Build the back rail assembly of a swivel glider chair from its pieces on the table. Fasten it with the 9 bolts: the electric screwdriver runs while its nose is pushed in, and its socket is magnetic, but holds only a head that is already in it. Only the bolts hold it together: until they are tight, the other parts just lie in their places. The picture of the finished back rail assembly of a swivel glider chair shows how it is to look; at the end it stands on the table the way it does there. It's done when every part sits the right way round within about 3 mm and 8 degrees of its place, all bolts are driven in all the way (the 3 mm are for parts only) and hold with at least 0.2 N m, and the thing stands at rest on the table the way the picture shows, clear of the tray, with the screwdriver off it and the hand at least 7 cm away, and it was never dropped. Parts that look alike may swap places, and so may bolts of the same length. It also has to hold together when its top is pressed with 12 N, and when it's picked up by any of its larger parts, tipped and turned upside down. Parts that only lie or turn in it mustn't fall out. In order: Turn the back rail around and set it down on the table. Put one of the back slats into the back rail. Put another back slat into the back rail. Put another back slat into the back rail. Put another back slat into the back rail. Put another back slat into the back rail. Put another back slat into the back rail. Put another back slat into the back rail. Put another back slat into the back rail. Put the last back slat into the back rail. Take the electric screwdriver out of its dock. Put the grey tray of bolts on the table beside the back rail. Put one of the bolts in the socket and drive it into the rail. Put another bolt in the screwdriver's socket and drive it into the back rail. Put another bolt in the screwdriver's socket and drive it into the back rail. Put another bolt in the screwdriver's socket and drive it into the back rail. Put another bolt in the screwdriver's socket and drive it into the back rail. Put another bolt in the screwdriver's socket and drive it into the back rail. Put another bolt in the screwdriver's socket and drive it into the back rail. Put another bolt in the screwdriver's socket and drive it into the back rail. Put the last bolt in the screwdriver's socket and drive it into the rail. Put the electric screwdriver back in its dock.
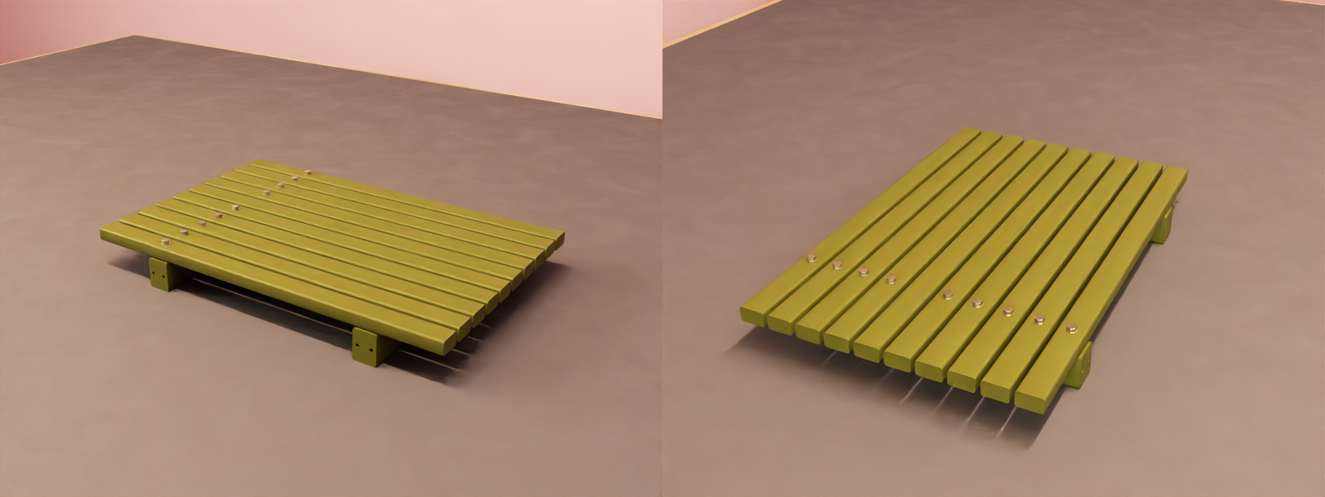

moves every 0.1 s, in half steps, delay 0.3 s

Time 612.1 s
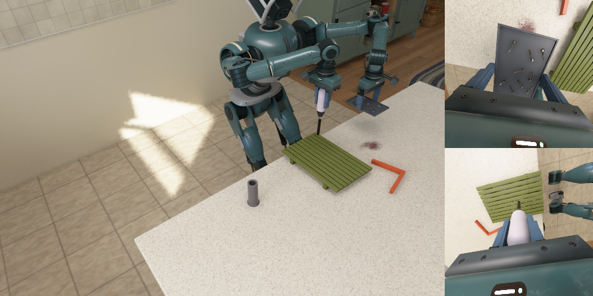C540 R576684519500600500443500582033e503648520 L634717557499600500417500444096e659656628

L494580495
L497564497
L499550502
L500532500
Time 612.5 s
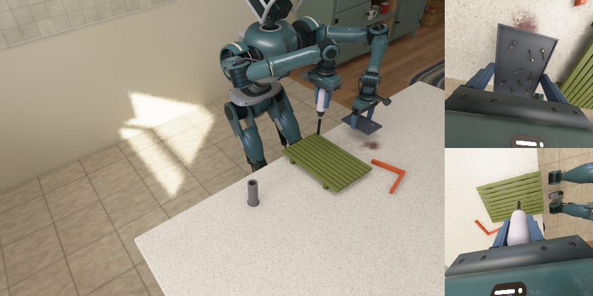C540 R576684519500600500443500582033e503647520 L632739555499600500418500443096e659666624

L500516500
L500504500
L500496500
hold
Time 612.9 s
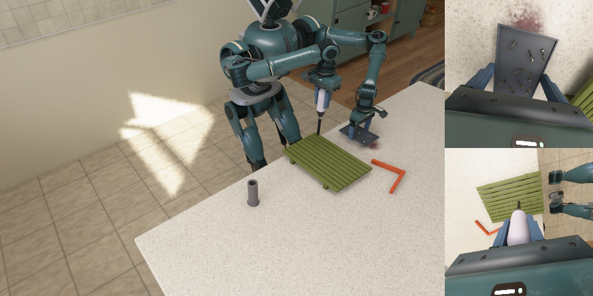C540 R576684519500600500443500582033e502647520 L632752555499600500418500443096e658673621

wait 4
L499498502
L499502502
L499504502501502498500
L498504499
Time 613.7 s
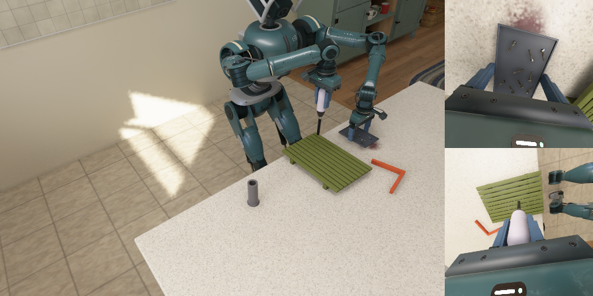C540 R576684519500600500443500582033e503647520 L632754555499600500418500443096e658674621

L498502499500500500500
L500500500
L502500501
L502502501
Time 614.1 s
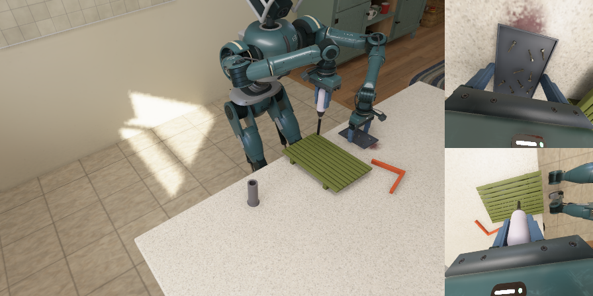C540 R576684519500600500443500582033e503647520 L632756555500600501417500444096e657675621

L500494500
hold
hold
hold
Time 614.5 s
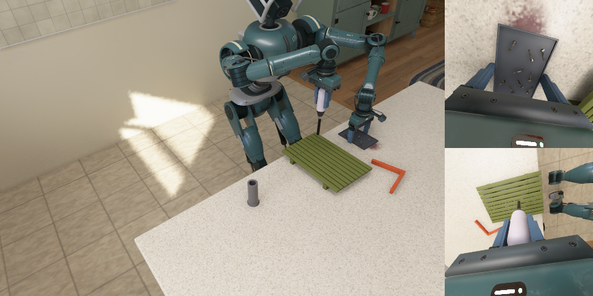C540 R575684519500600500443500582033e502647520 L631756555500600500417500444096e657675620

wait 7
L502500501500500500514
hold
hold
hold
